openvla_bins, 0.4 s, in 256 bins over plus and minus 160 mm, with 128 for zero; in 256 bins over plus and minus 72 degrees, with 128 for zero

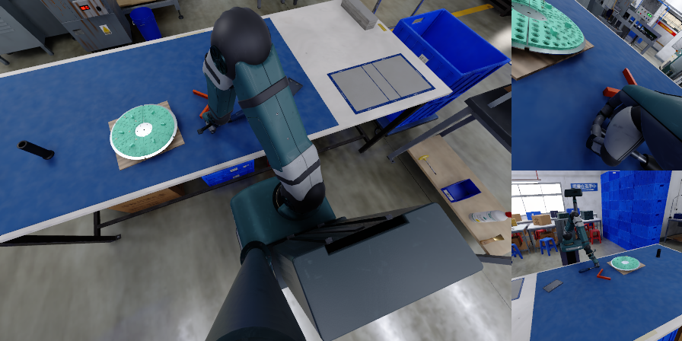R -221 -198 839, -11 44 89, -49 -80 34, 0, tips 17 41 106, 19 53 108, 7 45 63. Base. Camera 710, 0 -36 -93

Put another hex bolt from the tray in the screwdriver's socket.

129 128 128 113 139 127 0 128 128 128 128 128 128 128 128 128 128 128 128
